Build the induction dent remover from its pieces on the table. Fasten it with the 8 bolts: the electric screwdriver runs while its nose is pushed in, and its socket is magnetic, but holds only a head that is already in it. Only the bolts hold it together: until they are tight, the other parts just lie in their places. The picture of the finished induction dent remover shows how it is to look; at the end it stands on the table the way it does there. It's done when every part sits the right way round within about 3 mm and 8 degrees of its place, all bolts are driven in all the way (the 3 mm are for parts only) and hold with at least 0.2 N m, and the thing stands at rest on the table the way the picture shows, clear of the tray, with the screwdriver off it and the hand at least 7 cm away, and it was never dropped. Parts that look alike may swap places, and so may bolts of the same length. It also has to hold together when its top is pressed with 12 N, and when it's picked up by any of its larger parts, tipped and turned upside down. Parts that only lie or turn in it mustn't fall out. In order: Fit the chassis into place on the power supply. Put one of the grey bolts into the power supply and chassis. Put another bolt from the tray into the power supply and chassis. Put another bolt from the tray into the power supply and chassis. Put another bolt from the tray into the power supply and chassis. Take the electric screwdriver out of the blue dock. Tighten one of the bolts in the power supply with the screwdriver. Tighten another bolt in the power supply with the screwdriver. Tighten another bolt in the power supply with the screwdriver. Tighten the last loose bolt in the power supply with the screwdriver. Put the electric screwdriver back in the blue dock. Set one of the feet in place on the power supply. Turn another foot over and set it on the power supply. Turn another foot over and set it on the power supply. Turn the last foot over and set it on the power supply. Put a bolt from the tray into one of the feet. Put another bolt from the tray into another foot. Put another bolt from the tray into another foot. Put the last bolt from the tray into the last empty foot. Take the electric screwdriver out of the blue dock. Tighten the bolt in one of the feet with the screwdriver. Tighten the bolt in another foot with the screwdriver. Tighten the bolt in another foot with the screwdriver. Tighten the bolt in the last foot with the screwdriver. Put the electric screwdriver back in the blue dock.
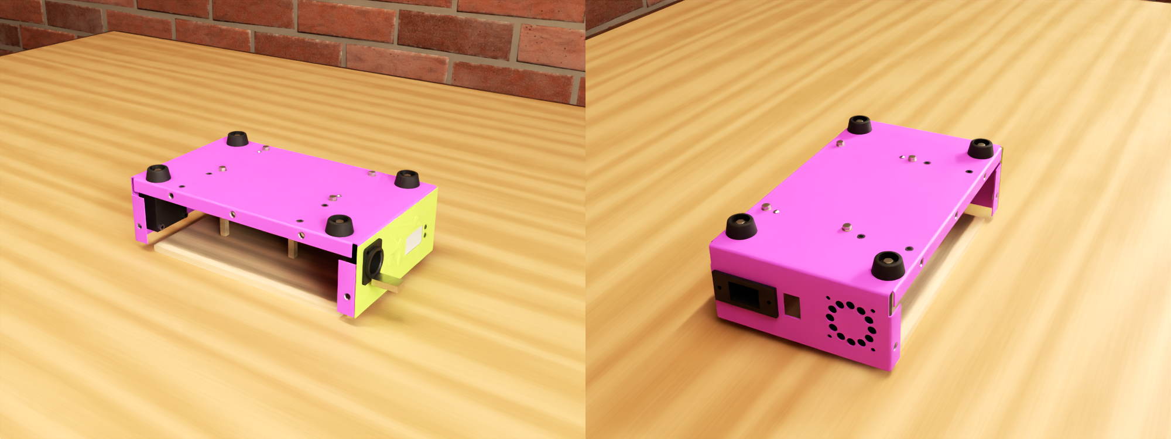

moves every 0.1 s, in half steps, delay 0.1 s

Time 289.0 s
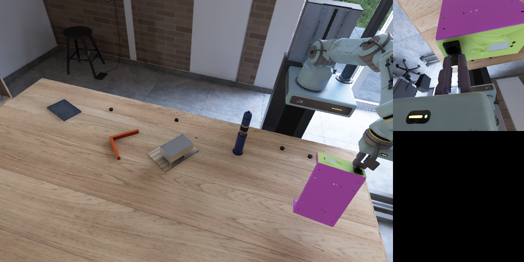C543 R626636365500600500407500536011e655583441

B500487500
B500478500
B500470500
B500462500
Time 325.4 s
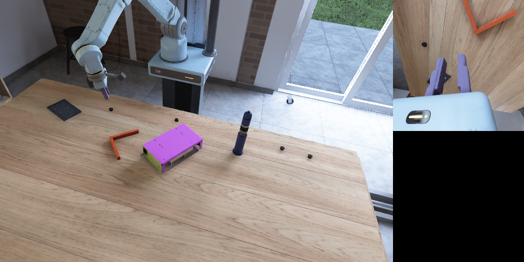C543 R418660460517599504521501402022e445561514

R485498507500494500500
R472496515500492500500
R462498522499488501500
R451500528500482503500
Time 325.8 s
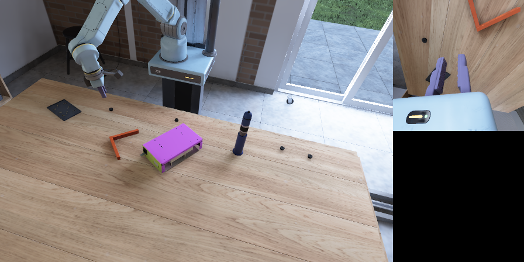C543 R413659463516599505528500404022e442561516

R438502532500478503500
R428506537500474503489
R420508542499472501500
R416508544497472503500
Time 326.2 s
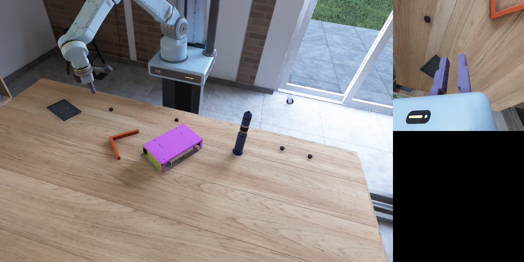C543 R400660470513599507543501410010e436562518

R414510545499470504500
R414514545499470504500
R414518542497470503500
R413520544497470503500
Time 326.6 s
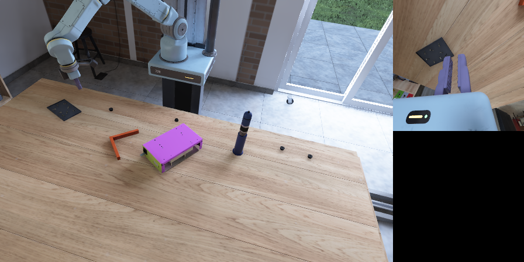C543 R379663481509599508564501423011e423567524

R417520542499472501500
R423522539497474503500
R431524537497476503500
R438526532499478501500
